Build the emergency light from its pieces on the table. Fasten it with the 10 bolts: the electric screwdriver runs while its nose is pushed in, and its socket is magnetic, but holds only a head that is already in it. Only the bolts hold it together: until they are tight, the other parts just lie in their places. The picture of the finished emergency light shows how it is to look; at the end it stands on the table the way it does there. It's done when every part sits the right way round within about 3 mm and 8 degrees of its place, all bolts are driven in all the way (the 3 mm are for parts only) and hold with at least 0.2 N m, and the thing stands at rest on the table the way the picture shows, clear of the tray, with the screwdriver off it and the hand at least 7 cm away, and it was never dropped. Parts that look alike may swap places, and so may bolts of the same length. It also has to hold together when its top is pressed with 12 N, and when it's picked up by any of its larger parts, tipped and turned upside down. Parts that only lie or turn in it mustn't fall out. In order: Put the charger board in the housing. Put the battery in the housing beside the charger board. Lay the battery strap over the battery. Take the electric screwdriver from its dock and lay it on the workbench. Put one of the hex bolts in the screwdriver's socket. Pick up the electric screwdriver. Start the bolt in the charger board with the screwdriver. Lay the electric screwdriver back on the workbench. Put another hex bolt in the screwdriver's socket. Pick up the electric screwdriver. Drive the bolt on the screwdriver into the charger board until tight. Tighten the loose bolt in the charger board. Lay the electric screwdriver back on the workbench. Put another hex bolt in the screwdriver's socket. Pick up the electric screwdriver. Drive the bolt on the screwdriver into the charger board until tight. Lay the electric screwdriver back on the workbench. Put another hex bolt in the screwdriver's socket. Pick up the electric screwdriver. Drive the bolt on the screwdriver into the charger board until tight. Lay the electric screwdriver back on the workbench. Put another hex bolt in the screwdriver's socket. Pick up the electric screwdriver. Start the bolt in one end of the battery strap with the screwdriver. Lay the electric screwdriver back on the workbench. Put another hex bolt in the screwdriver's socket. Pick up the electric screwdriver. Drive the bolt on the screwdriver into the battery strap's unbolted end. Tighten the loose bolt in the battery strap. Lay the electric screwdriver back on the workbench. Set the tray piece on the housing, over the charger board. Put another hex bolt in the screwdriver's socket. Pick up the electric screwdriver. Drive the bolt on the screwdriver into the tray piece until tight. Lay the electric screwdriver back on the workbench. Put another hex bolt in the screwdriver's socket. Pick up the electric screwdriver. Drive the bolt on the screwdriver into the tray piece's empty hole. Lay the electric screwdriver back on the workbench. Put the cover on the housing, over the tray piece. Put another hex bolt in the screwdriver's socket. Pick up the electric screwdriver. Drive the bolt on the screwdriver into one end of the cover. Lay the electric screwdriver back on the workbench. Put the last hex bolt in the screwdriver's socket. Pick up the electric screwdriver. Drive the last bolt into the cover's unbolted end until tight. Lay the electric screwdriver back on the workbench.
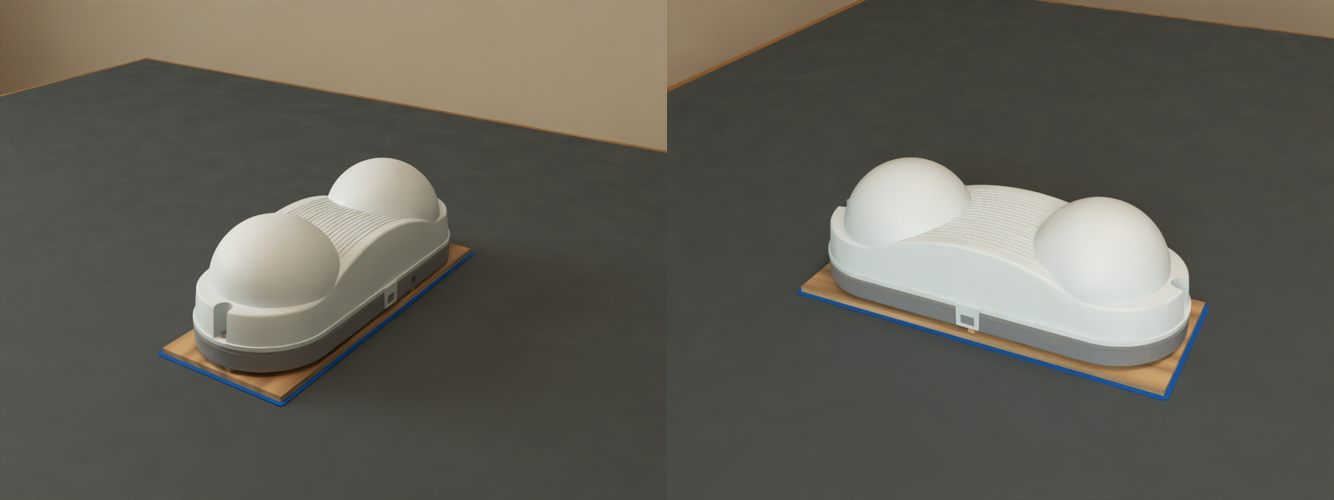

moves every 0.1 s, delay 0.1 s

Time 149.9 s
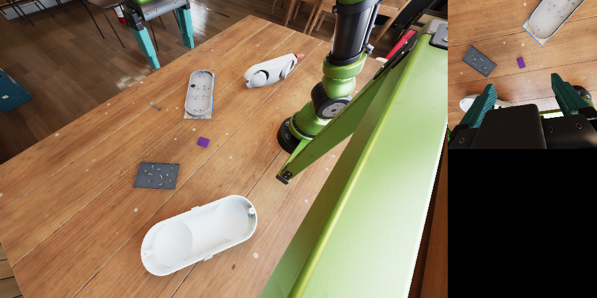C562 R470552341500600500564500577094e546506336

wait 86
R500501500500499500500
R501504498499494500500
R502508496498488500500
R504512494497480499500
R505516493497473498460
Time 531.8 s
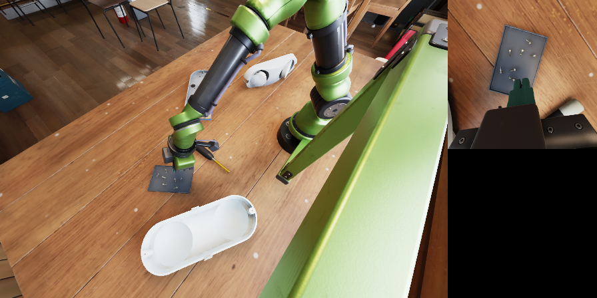C562 R462617295467594491456493589002e532514332

R527496496505469498500
R527497496505469497500e505498519
R527499497505468497500
R527501498504468498500
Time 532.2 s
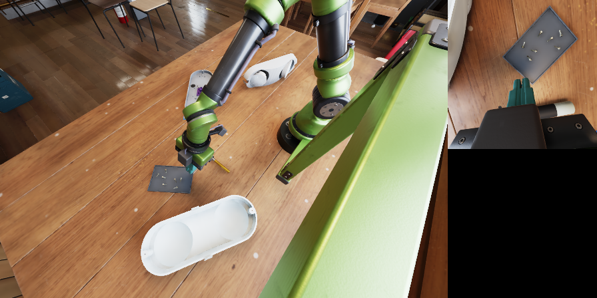C562 R475615293476596484419490558002e536512340

R528503498504468498500
R527505498505468498500
R527506498505469498500
R527507498504469497500
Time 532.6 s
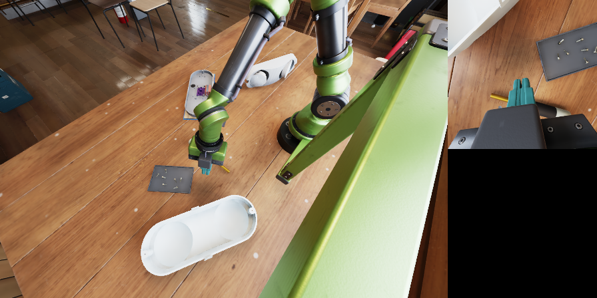C562 R487616292488598482401490511002e537512346

R528510498504468497500
R528512498505468498500
R527513499505470498500
R525514499504471498500
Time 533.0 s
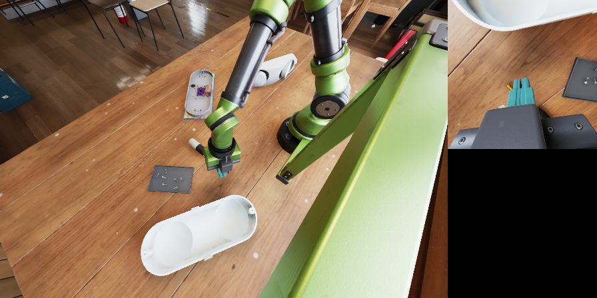C562 R499620291499599486407494463002e535514348

R521514499503474498500
R517513499503479499500
R512510500502485499500
R507507500501491499500
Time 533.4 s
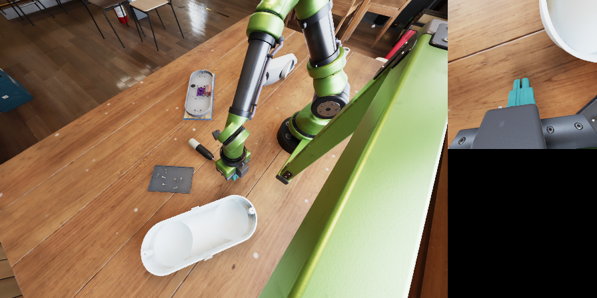C562 R509626291506600492429499430002e530517347

R503504500501496500500
R501501500
hold
hold
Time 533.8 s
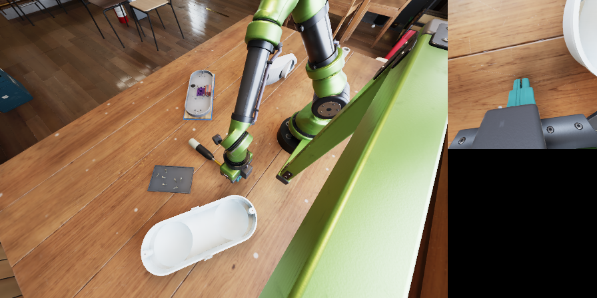C562 R511629291507600494435500424002e529518346

hold
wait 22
R498500501
R496501502
R495501503
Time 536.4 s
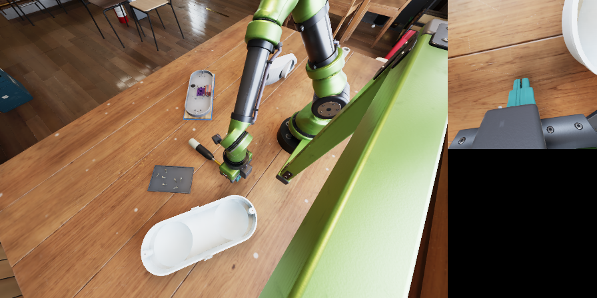C562 R510628291507600494435500424002e529518346

R496501503499500499500
R497501503498500498500
R497501502498500498500
R498500501497500496500
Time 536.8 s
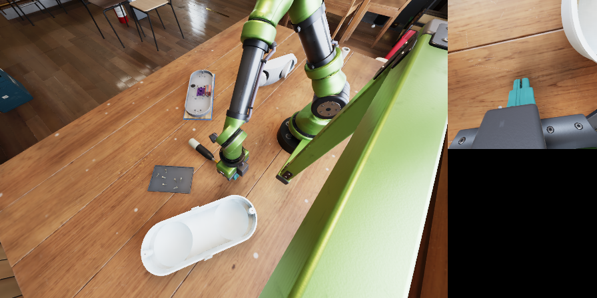C562 R509629292509599492435500424002e528519348

R498499501495500494500
R499500502494500494500
R499500501494500494500
R498500500496500495500
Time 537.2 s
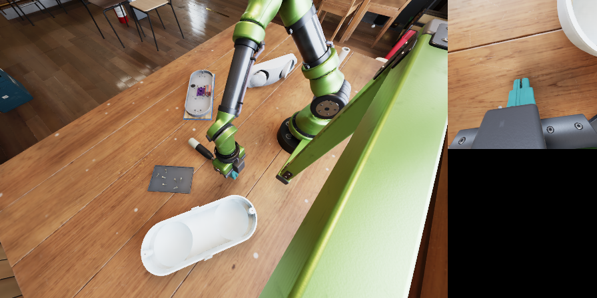C562 R508629293518597485435500424002e526523354

R497500499498500496500
R495500498498500498500
R495500498499500499500
R496500498499500499500
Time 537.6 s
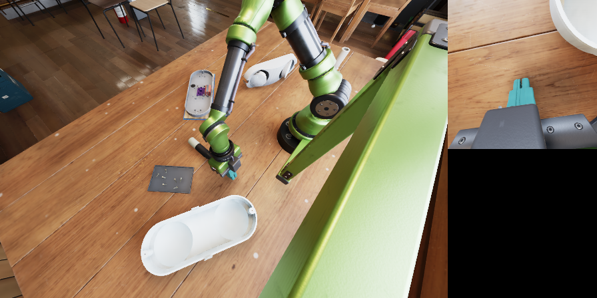C562 R507629292523595480435500424002e523527358

R497500499
R498500501
R499501503500500500500
R501501504
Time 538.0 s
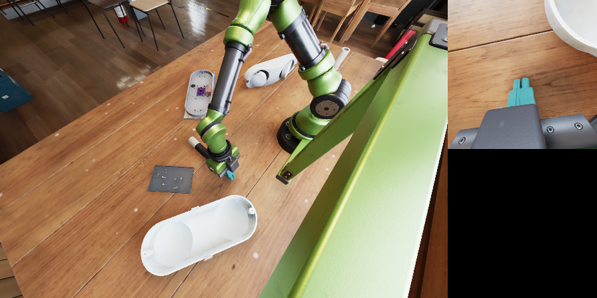C562 R506629292524595480435500424002e522528358

R502500505500500499500
R502500506
R502500505499500499500
R501500504
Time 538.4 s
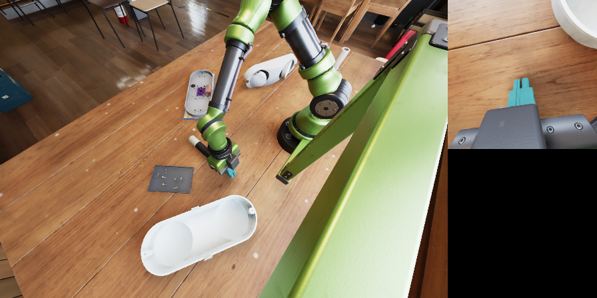C562 R507629294525595479435500424002e523528360

R501500504499500499500
R500499503498500497500
R498499502497500496500
R498499502496500496500
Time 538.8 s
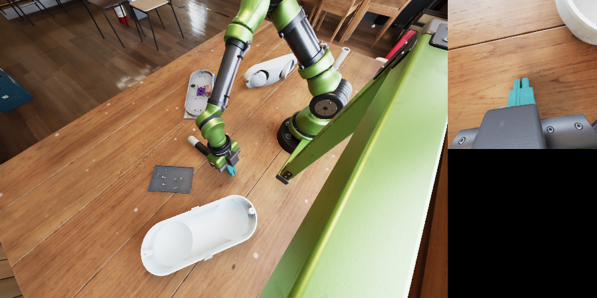C562 R507629295528593476435500424002e523529363

R498499501495500495500
R498499501495500494500
R498498501496500495500
R499498501498500497500
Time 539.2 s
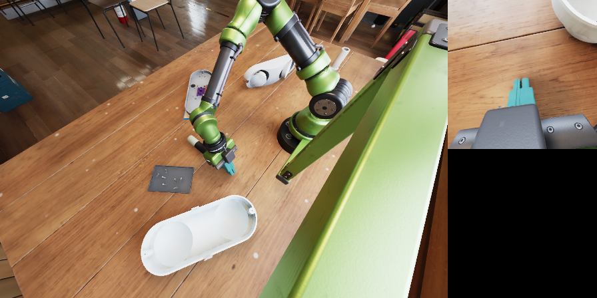C562 R506628296536588470435500424002e522534367

R501499500499500498500
R501499499
R502498498499500499500
hold
